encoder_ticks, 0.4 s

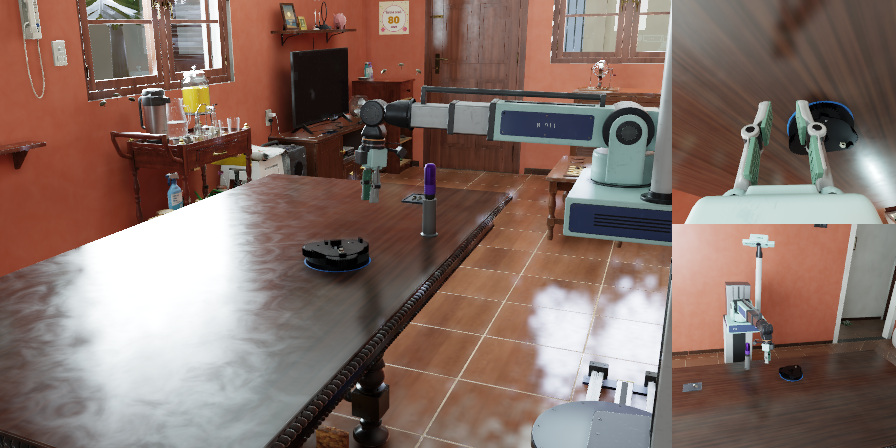R joints -7 92 80 82 4 -89 -49, 678 90 132, 4 7 -100, -82 57 0, 28. Torso joints 605. Base. Camera -27 1755 578, 42 -86 -28, -90 -43 -2
1972,3097,80,82,2093,1030,1494,28,605,0,0,2048

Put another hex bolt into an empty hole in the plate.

2073,3098,90,92,2037,963,1802,27,605,0,0,2048
